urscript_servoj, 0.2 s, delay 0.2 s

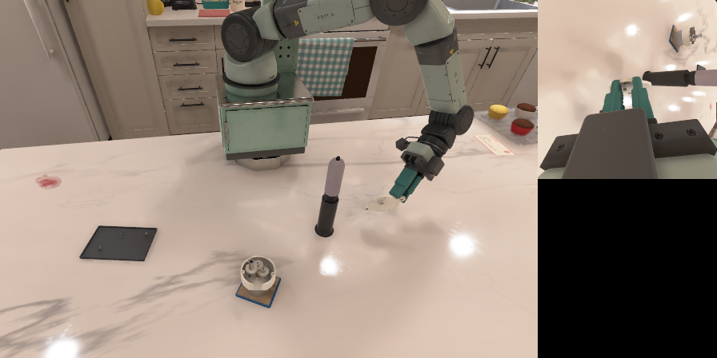R joints -47 64 17 90 -62 75 89, 367 274 102, 42 -64 -65, 6 -69 72, 16. Camera 847 -150 596, -76 16 -63, 19 98 2
servoj([-0.8179, 1.1138, 0.2968, 1.5735, -1.0897, 1.3025, 1.5483])
rq_move(211)

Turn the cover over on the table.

servoj([-0.8927, 1.1009, 0.2335, 1.5869, -1.0912, 1.2744, 1.8759])
rq_move(239)
